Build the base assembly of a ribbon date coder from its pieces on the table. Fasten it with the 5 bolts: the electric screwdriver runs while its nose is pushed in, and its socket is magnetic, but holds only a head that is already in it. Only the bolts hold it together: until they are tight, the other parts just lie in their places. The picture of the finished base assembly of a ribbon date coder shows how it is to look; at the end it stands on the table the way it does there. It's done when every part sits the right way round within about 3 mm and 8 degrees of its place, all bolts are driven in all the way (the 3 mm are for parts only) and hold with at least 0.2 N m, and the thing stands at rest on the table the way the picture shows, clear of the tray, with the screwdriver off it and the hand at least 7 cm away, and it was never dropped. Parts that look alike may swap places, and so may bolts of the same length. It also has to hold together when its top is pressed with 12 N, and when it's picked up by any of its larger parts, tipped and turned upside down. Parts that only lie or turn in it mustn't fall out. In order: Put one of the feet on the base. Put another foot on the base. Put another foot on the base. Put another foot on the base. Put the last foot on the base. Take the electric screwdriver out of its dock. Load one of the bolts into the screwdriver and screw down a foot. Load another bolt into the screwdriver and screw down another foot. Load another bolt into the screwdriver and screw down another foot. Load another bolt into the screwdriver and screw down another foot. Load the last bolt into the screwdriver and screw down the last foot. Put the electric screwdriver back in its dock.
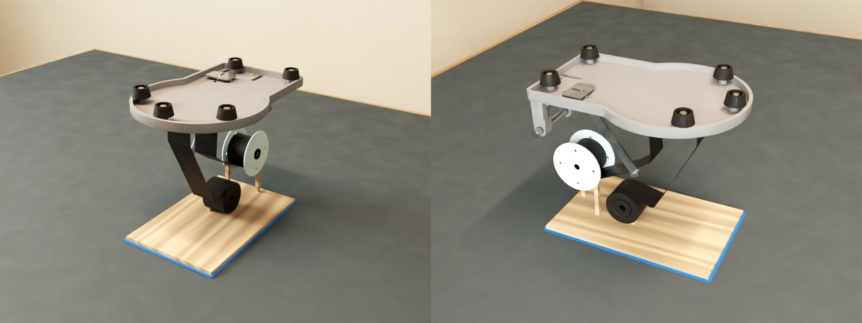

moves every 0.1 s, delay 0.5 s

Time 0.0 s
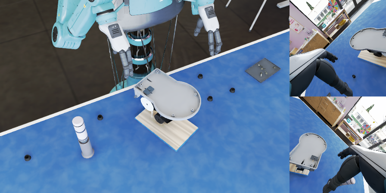C551 R480665417500600500543500410096t515488623i521606624m504606625e426672459 L554676453500600500457500590096t515512623i521394624m504394625e561679523

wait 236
B506500500
B520500500
B534500500
B542500500
B539500500
B526500500
hold
hold
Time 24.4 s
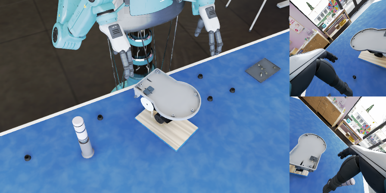C551 R481665415500600499543499410096t515488623i521606624m504606625e428672456 L555675451500600500457500590096t515512623i521394624m504394625e562679520

hold
hold
hold
hold
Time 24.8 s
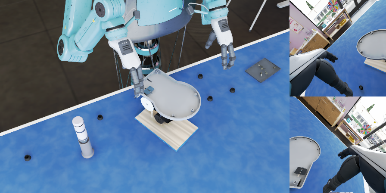C551 R489666399500600500543500410096t515488623i521606624m504606625e434672441 L563676435499600501457499590096t515512623i521394624m504394625e569679505

hold
hold
hold
hold
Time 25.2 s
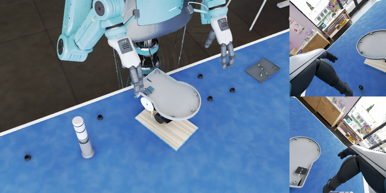C551 R488665400500600500543500410096t515488623i521606624m504606625e434672441 L562676436500600500457500590096t515512623i521394624m504394625e569679506

hold
hold
hold
hold
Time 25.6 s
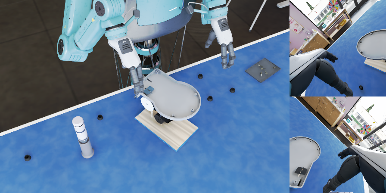C551 R488665400500600500543500410096t515488623i521606624m504606625e434672441 L562676436500600500457500590096t515512623i521394624m504394625e569679506

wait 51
Ri499500500m500495500
Ri497500500m500471496
Ri495500500m501447477
Ri495500500m502447460
Rm502468455
Rm501489471
Rm500499489
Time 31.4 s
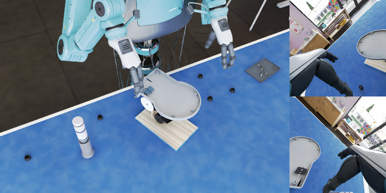C551 R488665400500600500543500410096t515488623i521606624m504603625e434672441 L562676436500600500457500590096t515512623i521394624m504394625e569679506

Rm500500496
hold
Lm500502500
Li498500500m500519499
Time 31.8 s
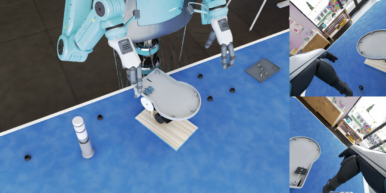C551 R488665400500600500543500410072t515488623i515605624m506544581e434672441 L562676436500600500457500590096t515512623i521394624m504394625e569679506

Li496500500m500544485
Li495500500m501555462
Lm502541456
Li498500500
Lm501504487
Lm501501493
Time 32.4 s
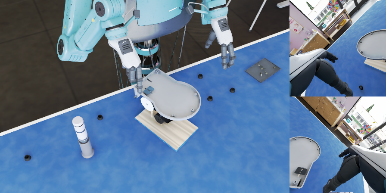C551 R488665400500600500543500410072t515488623i515605624m506544574e434672441 L562676436500600500457500590096t515512623i521394624m504399625e569679506

Lm500500495
hold
hold
hold
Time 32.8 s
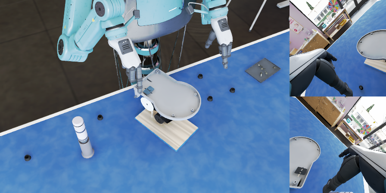C551 R488665400500600500543500410072t515488623i515605624m506544574e434672441 L562676436500600500457500590071t515512623i516396624m506456582e569679506

hold
hold
hold
hold
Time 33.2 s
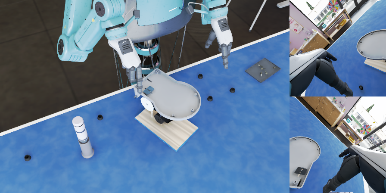C551 R488665400500600500543500410072t515488623i515605624m506544574e434672441 L562676436500600500457500590072t515512623i516394624m506456574e569679506

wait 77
L500501500t500498501i500502501
L501507501500501500500t500493501i500507501
L503516503500502500500t500495501i500505501
L506530505500503500500t500482504i500516504m500500498e519506527
L508543505500504500500t500474503i500525503m500500497e534503534
L510549505500505500500t501466501i501534501m500500497e531501537
L509550504500505501500t501470497i501530497m500500497
L507551504499504501500t501482497i501515497m500500497
L507553505499504500500t501490497i501506496m500500497
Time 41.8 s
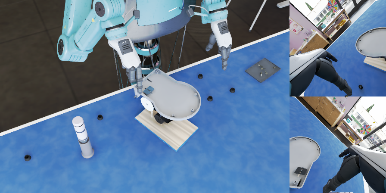C551 R488665400500600500543500410072t515488623i515605624m506544574e434672441 L563681437500600500459500591064t515507624i516401625m506456574e570680509

L508553505500504500500t501495496i501502496m500500497
L508552505500504500500t501489493i502509493m500500497
L507548505499504500500m500500497
L505542504499504500500t500494497i500504497m500500497e504499510
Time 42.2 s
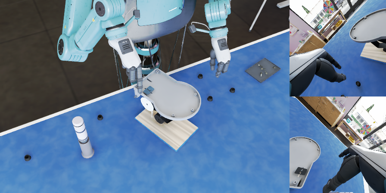C551 R488665400500600500543500410072t515488623i515605624m506544574e434672441 L567701438499600501465499594007t516470626i517440627m506456570e581682523

L504531502t501498499i500501499m500500497
L502521501500501500500
L500511501m500499498
L500504501t500498499
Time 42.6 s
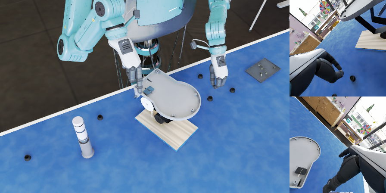C551 R488665400500600500543500410072t515488623i515605624m506544574e434672441 L570723440499600501470499595000t517459620i518447621m506456567e582682533

hold
hold
hold
Lt500499500i500500499m500500501
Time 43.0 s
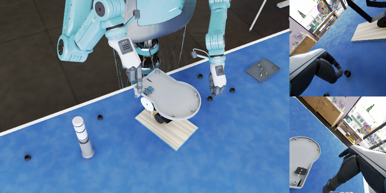C551 R488665400500600500543500410072t515488623i515605624m506544574e434672441 L571735441499600501473499596000t518459619i518447620m506456563e583682536

Lt499512504i498487504m500501504
Lt498531506i497470506m500500507
Lt498535504i497464504m500501509
Lt499529501m500501508
hold
Li500496500
hold
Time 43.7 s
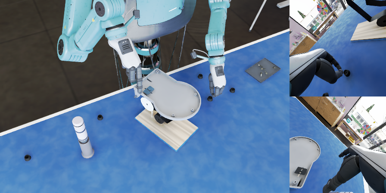C551 R488665400500600500543500410072t515488623i515605624m506544574e434672441 L571736441500600500473500596000t517461620i518444621m506455564e583682536

hold
hold
hold
hold
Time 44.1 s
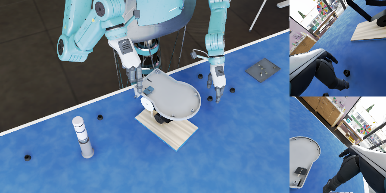C551 R488665400500600500543500410072t515488623i515605624m506544574e434672441 L572736441500600500473500596049t515497624i515409625m506457574e583682536

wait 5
Lt500499500i500501500
Lt500494496i500507493
Lt500488489i500512485
Lt500487483i501512483
Lt500490486i501510489
Lt500494495i500500499
Lt500495500i501505498m500500499
Lt502485495i503516493m500500497
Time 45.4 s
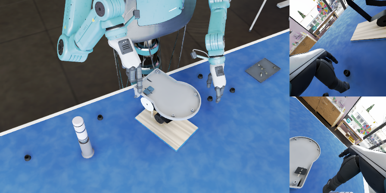C551 R488665400500600500543500410072t515488623i515605624m506544574e434672441 L571736441500600500473500596045t516495622i515413622m506457574e583682536

Lt502478491i504523489
Lt502481491i503518492m500500497
Lt499509502i498490505m500500502
Li497485506
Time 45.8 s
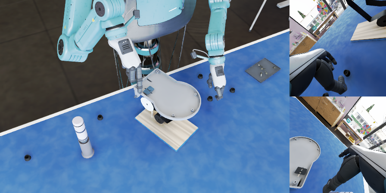C551 R488665400500600500543500410072t515488623i515605624m506544574e434672441 L571736441500600500473500596027t516482608i516423609m506457574e583682536

Lt499515505i497485506
hold
Lm500500501
hold
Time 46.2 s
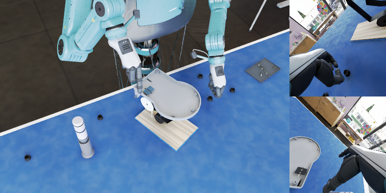C551 R488665400500600500543500410072t515488623i515605624m506544574e434672441 L571736441500600500473500596000t518463601i520444600m506457571e583682536

hold
hold
hold
hold
hold
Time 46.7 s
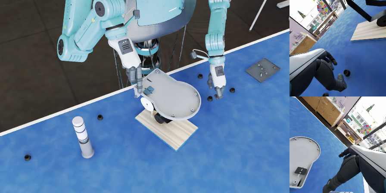C551 R488665400500600500543500410072t515488623i515605624m506544574e434672441 L571736441500600500473500596021t517478606i517428607m506457574e583682536

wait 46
L499503500
L499509499
L498514499
L498516500
L498516501
L499514501
L500511500
L500509499
L500507499
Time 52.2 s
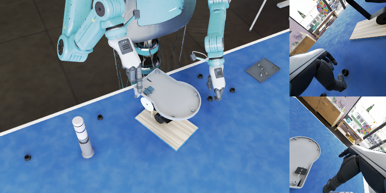C551 R488665400500600500543500410072t515488623i515605624m506544574e434672441 L571739441500600500473499596021t517479606i517428607m506457574e582682536

hold
hold
hold
Lt501495500i501505500
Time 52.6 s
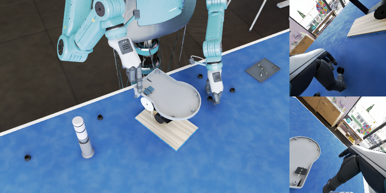C551 R488665400500600500543500410072t515488623i515605624m506544574e434672441 L571744441500600501473499596021t517479606i517428607m506457574e580683535

hold
Lt500496500
Lt500498500i500505500
hold
Lt500498500i500505500
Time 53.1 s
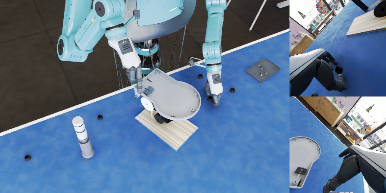C551 R488665400500600500543500410072t515488623i515605624m506544574e434672441 L571747441500600500473500596021t517479606i517428607m506457574e580683535

Lt500497500i500505500
Lt500497500i500505500
Lt500497500i500505500
Lt500500499i500501499
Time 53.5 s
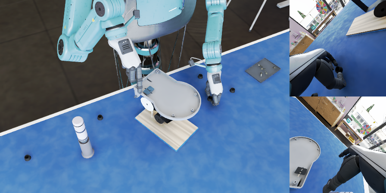C551 R488665400500600500543500410072t515488623i515605624m506544574e434672441 L571747441500600500473500596013t517474606i518433607m506457574e580683535

Lt501498498i501503498m500500498
Lt501495497i501505497m500500497
Lm500500497
Lm500500497
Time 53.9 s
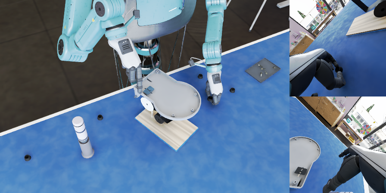C551 R488665400500600500543500410072t515488623i515605624m506544574e434672441 L571747441500600500473500596009t517471607i518438608m506457574e580683535

Lm500500497
Lm500500497
Lm500500497
Lt499497498i501506497m500500497
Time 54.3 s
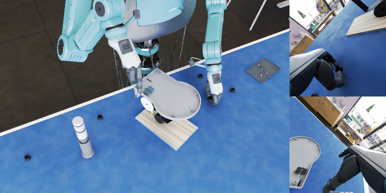C551 R488665400500600500543500410072t515488623i515605624m506544574e434672441 L571747441500600500473500596008t518471606i518438608m506457573e580683535

Lm500500497
Lm500500497
hold
Lm500499498
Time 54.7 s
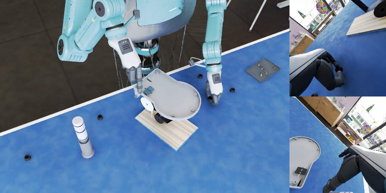C551 R488665400500600500543500410072t515488623i515605624m506544574e434672441 L571747441500600500473500596008t518470607i518438608m506457569e580683535

hold
Lm500499499
Lm500499499
hold
hold
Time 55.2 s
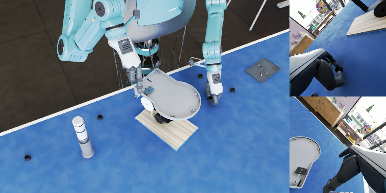C551 R488665400500600500543500410072t515488623i515605624m506544574e434672441 L571747441500600500473500596008t518470607i518438608m506456564e580683535

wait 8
L500497500
L500491501
L499481500
L498472498500501500500
L495463493500503500500
L491455489500505500500e511496488
L487451484500507500500
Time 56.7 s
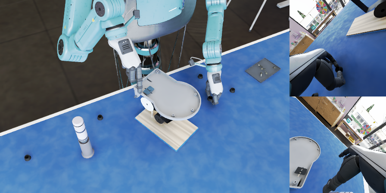C551 R488665400500600500543500410072t515488623i515605624m506544574e434672441 L571746441500600500473499596008t518470607i518438608m506455562e580683535

L486451481500509500500
L483453479500510500500
L481455478501511500500t499497498
L480457477501511500500
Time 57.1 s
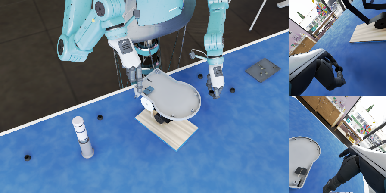C551 R488665400500600500543500410072t515488623i515605624m506544574e434672441 L569733440499600500476500597008t518470607i518438608m506455562e582682535

L480459475500512500500
L478461472500513501500e505483456
L475464469500514501500e514473451
L476472469500514500500e512471455
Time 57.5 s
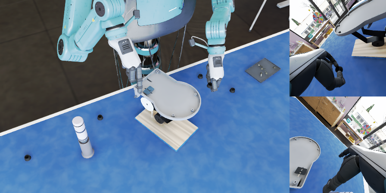C551 R488665400500600500543500410072t515488623i515605624m506544574e434672441 L562712432500600500489500599008t518470607i518438608m506455562e585681525

L477484471500513500500
L483497478500510501500
L490508488500506501500
L497511495
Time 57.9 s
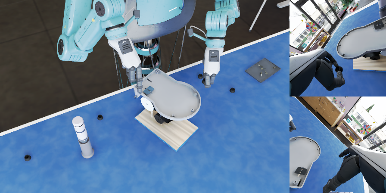C551 R488665400500600500543500410072t515488623i515605624m506544574e434672441 L553695421500600500507500600008t517470607i518438608m506455562e585676508

L500507499499501500500
hold
hold
hold
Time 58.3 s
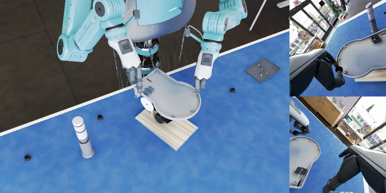C551 R488665400500600500543500410072t515488623i515605624m506544574e434672441 L544690410500600501524499597008t517470607i518438608m506455562e586667492

hold
hold
hold
hold
hold
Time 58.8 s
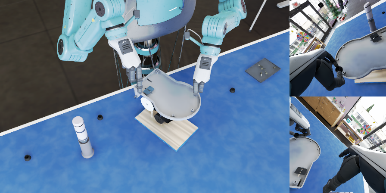C551 R488665400500600500543500410072t515488623i515605624m506544574e434672441 L544692410500600500525500597008t517470607i518438608m506455562e585667492

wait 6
Lt500497498
hold
hold
L500502499
L500505499
L500506500
L500506500
L500506500i501507496
L500506499
L501506500
L500506500i501506497
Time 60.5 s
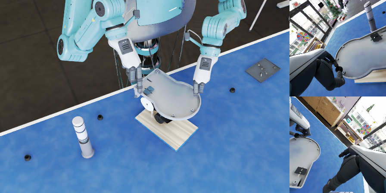C551 R488665400500600500543500410072t515488623i515605624m506544574e434672441 L544693409500600500525500597008t517470607i518438608m506455562e585667493

L500505500
L500503500
L500502500
L499502500
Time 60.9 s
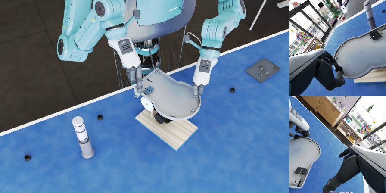C551 R488665400500600500543500410072t515488623i515605624m506544574e434672441 L544696409500600500525500597008t517470607i518438608m506455562e585668493

L499502500
L499502500
L500502500
L500500500
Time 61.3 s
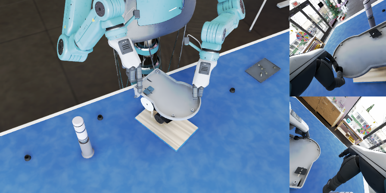C551 R488665400500600500543500410072t515488623i515605624m506544574e434672441 L544698409500600500525500597008t517470607i518438608m506455562e585668494

hold
hold
hold
hold
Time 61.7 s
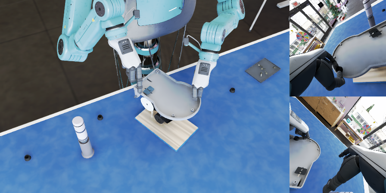C551 R488665400500600500543500410072t515488623i515605624m506544574e434672441 L544699409500600500525500597008t517470607i518438608m506455562e585669494

hold
hold
hold
hold
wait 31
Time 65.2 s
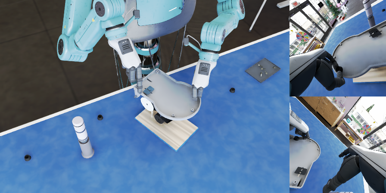C551 R488665400500600500543500410072t515488623i515605624m506544574e434672441 L544698409500600500525500597008t517470607i518438608m506455562e585669494

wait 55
Lt501498499i501505498
Lt500499499i500502499
Lt500501500i500499500
L500500501t500502500i500498500
Lt500503500i500498500
Lt499503500i499497500
Lt499505501i499494500m500501503
Lt499504500i499494500m500502507
Lm500501508
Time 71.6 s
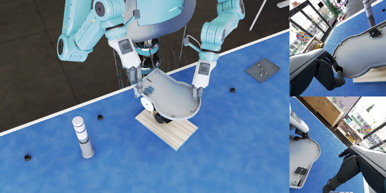C551 R488665400500600500543500410072t515488623i515605624m506544574e434672441 L544698409500600500525500597008t517470607i518438608m506455562e585669494

Lt500501499m500501507
L500499500m500500505
L500494500
L500488500
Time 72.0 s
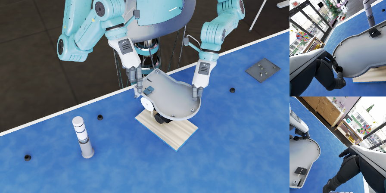C551 R488665400500600500543500410072t515488623i515605624m506544574e434672441 L544698410500600500525500597014t517474607i517434608m506455563e585669494

L501484504
L504484512t500501500i500499500m500500501
L508489526
L512496538
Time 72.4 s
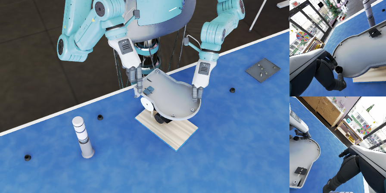C551 R488665400500600500543500410072t515488623i515605624m506544574e434672441 L544698410500600500525500597018t517477606i517430608m506457572e585669494

L514503546
L515508550
L515512550
L515515549t500501500i500499499
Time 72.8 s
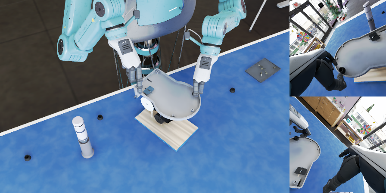C551 R488665400500600500543500410072t515488623i515605624m506544574e434672441 L544692412500600500525500597019t517477606i517429608m506457574e586668494

L514518548
L514521546i500499500
L513524543
L511528541
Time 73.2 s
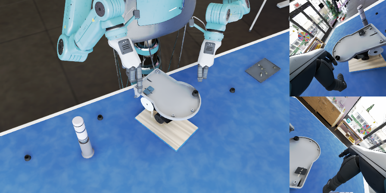C551 R488665400500600500543500410072t515488623i515605624m506544574e434672442 L550693430500600500525500597020t517478606i517429608m506457574e595672509

L510533538
L509537535
L509541530
L507544525
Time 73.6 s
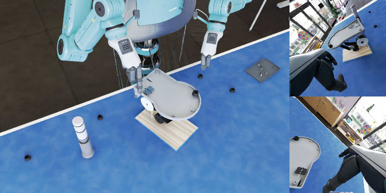C551 R488665400500600500543500410072t515488623i515605624m506544574e434672442 L557700450500600500525500597021t517479606i517428607m506457574e602672532

L505542517
L503537510
L502527505
L500519503
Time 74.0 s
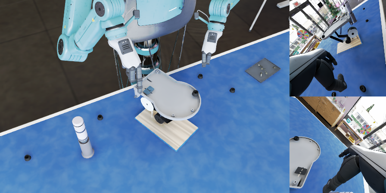C551 R488665400500600500543500410072t515488623i515605624m506544574e434672442 L562713466500600500525500597021t517479606i517428608m506457574e606666552

L500510501
L500503500
hold
hold
